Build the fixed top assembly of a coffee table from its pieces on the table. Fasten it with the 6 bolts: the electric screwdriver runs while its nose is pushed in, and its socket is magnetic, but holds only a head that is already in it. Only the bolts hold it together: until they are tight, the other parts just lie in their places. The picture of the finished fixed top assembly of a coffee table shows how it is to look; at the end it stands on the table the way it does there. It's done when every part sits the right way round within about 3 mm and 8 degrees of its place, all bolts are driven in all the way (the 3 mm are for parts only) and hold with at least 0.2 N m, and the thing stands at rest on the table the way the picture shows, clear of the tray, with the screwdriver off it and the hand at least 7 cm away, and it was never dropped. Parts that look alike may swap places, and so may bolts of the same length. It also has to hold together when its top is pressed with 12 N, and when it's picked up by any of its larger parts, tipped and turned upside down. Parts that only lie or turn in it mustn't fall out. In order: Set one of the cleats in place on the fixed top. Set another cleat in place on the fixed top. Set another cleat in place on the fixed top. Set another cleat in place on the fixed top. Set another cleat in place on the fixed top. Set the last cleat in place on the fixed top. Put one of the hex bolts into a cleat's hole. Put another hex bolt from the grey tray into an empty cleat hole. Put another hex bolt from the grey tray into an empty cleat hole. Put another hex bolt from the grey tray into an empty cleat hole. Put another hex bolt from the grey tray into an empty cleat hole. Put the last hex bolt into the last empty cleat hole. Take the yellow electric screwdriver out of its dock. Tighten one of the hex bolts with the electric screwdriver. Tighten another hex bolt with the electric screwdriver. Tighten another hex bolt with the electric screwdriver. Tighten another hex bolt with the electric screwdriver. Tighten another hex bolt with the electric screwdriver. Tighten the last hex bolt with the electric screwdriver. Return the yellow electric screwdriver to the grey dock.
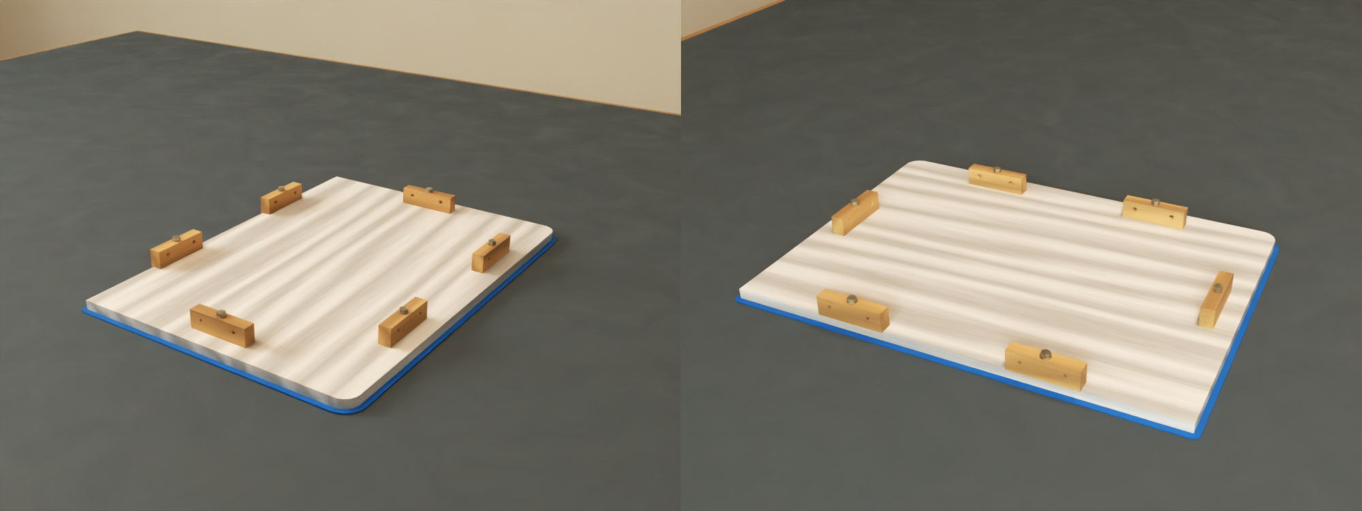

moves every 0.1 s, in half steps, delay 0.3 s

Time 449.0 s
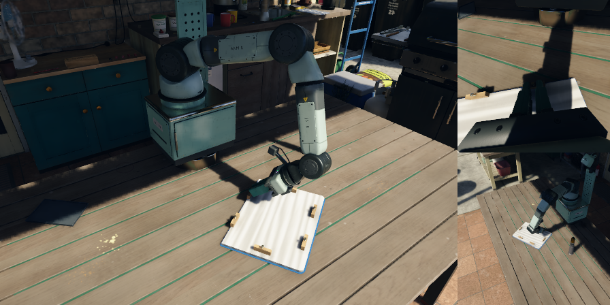C534 R518667448432567530541501591024e539556465

R513406513502496494500
R518402522502494491500
R527406530502492488500e468414546
R535412539503488484500
R542426550505486481500
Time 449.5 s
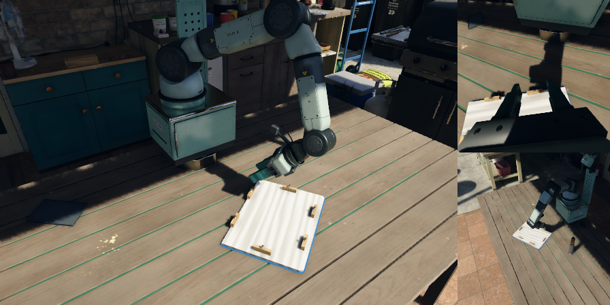C534 R520646450434569529539499592052e533535471

R548434558505484478500
R553442564503482477500
R559450569503480474500
R559460569503478474500
R563464572502476473500
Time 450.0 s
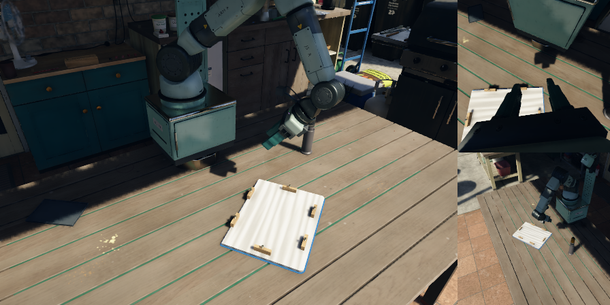C534 R531625463444579523526490596052e522515485

R564472573500476474500
R566478574499476473500e480480546
R563482572497474475500
R564486576497474475500
R564490576497474475500
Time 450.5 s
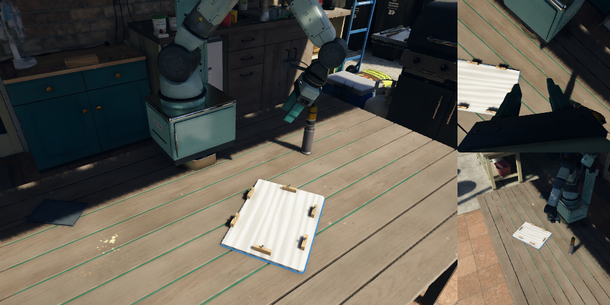C534 R549615485462592513499486599052e514506496

R564494576495472475500
R561500571493474476500
R557506570494476479500
R548514555494480482500
R539520544496482486500
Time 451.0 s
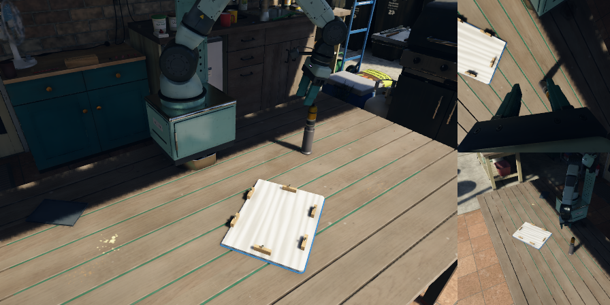C534 R565612504480598503474492596052e512505506

R525522526496490492500
R510520510498496496500
R502514501
hold
hold
